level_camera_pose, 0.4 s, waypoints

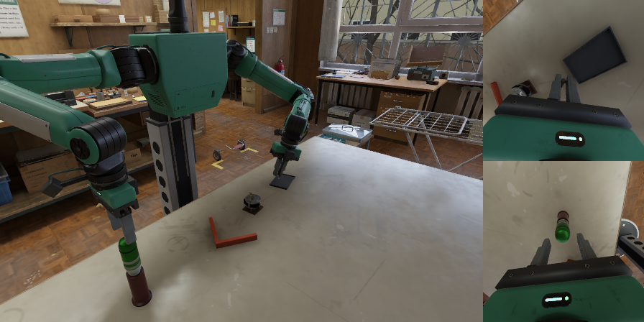R -262 385 448, 0 100 -1, -73 0 69, 54. L 138 532 953, -30 95 -8, 92 31 23, 11. Base. Camera 602, -1 45 89, 100 2 0
R435596362500600499427500569054 L535633488470595492592531523011 B500500500

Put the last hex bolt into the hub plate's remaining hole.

L535631481448583482563552558000
